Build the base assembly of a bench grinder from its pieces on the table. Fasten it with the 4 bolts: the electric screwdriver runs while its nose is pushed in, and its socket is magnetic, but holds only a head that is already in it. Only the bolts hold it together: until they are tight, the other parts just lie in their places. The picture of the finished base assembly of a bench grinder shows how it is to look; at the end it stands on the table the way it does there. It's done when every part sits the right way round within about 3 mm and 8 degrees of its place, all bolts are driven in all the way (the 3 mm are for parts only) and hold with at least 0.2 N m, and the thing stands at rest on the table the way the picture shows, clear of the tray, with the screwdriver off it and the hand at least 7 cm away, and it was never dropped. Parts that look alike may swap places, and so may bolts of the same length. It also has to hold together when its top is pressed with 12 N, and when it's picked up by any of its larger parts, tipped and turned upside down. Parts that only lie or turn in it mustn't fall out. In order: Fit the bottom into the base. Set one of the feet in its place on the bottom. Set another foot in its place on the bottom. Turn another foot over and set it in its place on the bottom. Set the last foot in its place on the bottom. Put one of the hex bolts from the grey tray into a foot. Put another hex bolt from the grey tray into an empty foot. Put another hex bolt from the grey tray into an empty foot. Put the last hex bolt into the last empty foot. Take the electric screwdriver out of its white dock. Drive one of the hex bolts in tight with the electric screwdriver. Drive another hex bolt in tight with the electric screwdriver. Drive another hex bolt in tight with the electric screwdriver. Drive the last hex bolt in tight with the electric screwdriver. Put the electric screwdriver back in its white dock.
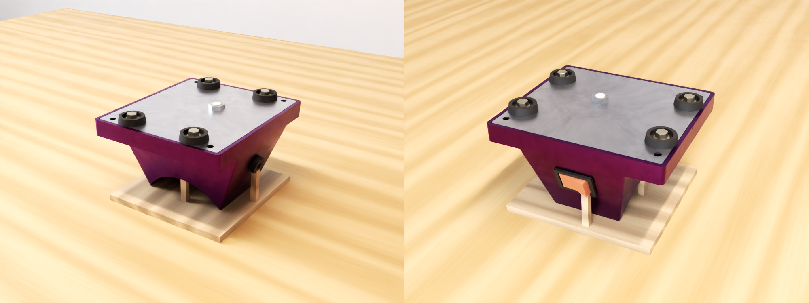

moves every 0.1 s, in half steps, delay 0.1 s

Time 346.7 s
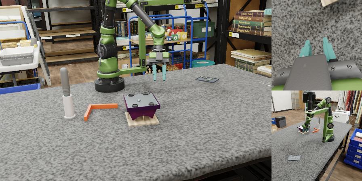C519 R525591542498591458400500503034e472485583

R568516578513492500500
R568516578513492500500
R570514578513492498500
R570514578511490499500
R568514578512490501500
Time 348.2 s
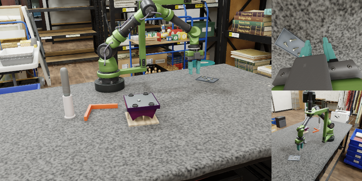C519 R581602605501600490402499479034e516511584

R558512566510492502500
R548510555509494500500
R534508539506496499500
R522504523504498500500
hold
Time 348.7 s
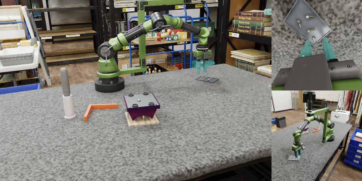C519 R595605621500600499404500472034e527527590

R503500501
hold
hold
Re504508489
hold
hold
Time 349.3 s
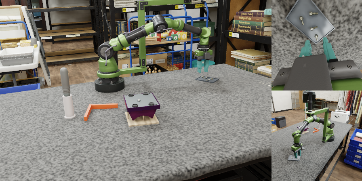C519 R596605623500600500404500472034e528530589

hold
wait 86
R500504500500500500496
R500514500500502500500
R502526499
R501532497500502500500
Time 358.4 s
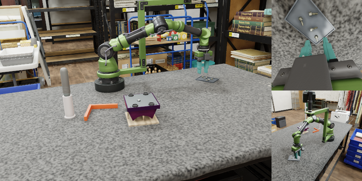C519 R596607623500600500404500473034e529531589

R499530498500504500500
R499522498500502500496
R500514500
R500510500500500500496
R500508500
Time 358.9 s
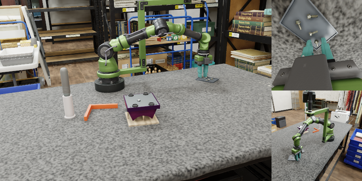C519 R596613622500600500403500474022e530533589

R500510500500500500496
hold
R498510501498500501496
hold
R498510501500500500496
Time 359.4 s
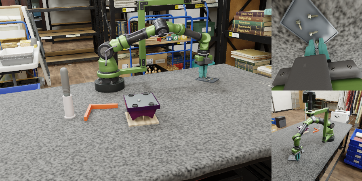C519 R596613622500600500403500474014e530534589

hold
R497510499498500501497
hold
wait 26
R497506499
R497496499
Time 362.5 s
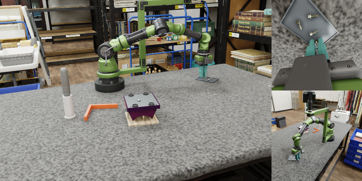C519 R596613622500600500403500474011e530534589

R496482495
R493464486
R485458467
R472472440
R462488419
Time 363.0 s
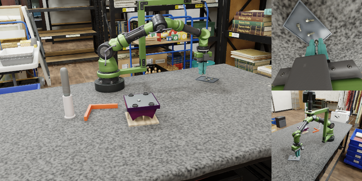C519 R594606617500600499403500474011e527528586

R455496410
R455496410
R455498410
R457498410501500502500
R457498410
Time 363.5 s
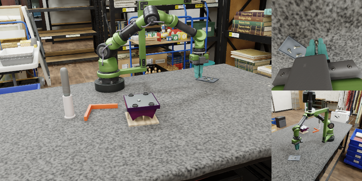C519 R582605593500600499403500474011e517517570

R455498410
R455498410
R457498410
R455500410
R457504414
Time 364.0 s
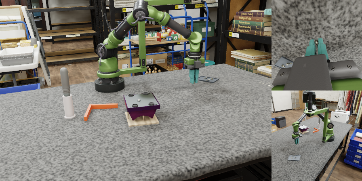C519 R570605569500600500403500474011e504511558

R465514426
R474524446
R485528472
R496526491
R500522500
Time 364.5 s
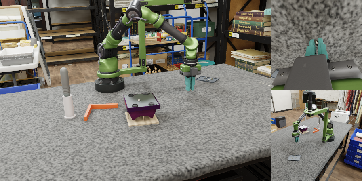C519 R563610555500600500403500474011e498510551

R501516502
R500512500
R500508500500500500513
hold
hold
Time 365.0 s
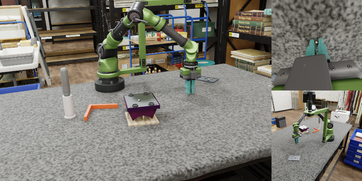C519 R563613555500600500403500474011e499512550

hold
hold
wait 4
Re526464578
hold
R505490497512500501500
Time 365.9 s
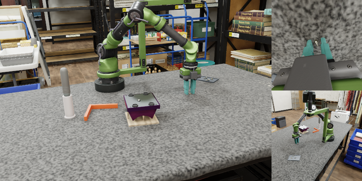C519 R562614555498600500403499474024e501510555

R501494497528500507500
R499494498535500508500
R500492500536500510500
R500494500536500510500
R501498497536500510500
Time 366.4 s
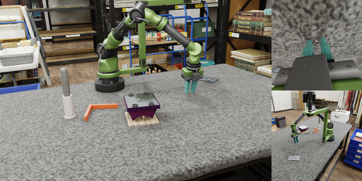C519 R563612555494597522403500474024e502514551

R501500497536500510500
R500500500535500508500
R499498498533500509500
R501498497534500511500
R501500497536500510500
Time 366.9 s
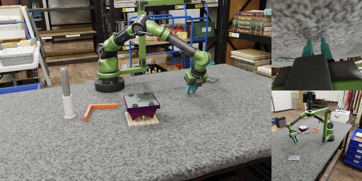C519 R563611554486584552403500474024e505527542

R499500498536500510500
R499500498536500510500
R500500500536500510500
R500500500534500511500
R502500499533500509500
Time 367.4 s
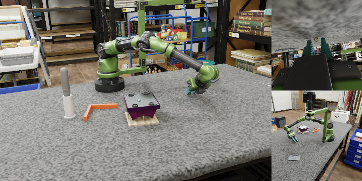C519 R563611553479561577403500474024e510545538

R502500499522500505500
hold
hold
hold
Re506492508
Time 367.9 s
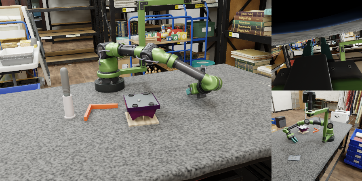C519 R564611553477547585403500474024e513557539

hold
hold
hold
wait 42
R498502501501498502496
R497506504501494502500
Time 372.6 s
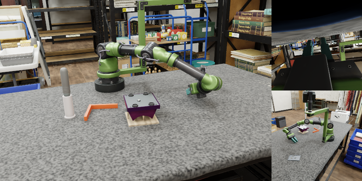C519 R564611553477547585403500474024e514556540

R497506504500494500500
hold
R500500500500500500496
hold
hold
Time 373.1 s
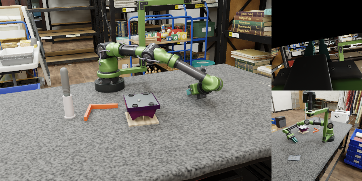C519 R563612554474547585404500471016e515557541

hold
hold
hold
hold
hold
hold
R500500500500500500484
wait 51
R500494500
R500484500
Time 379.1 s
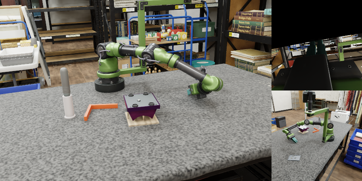C519 R563612554474547585404500471008e515557541

R498468496495500498500
R494452492488504497500
R483438479480508494500
R470432465472510493500
R461430454468512493500
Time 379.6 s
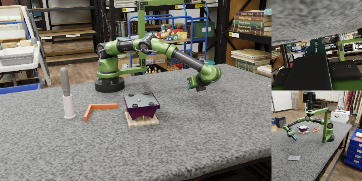C519 R562602552478555581403500474008e510543539

R456430448468512493500
R454434444468512493500
R450438442466512494500
R447444439465512497500
R442452434467512496500
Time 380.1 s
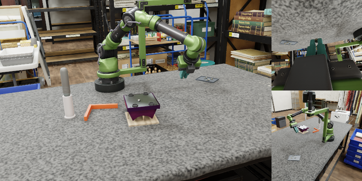C519 R550584538491578562401500485008e493514543

R438462430468510498500
R434474425466512498500
R433484423466512498500
R432494422466512498500
R430502422465512501500
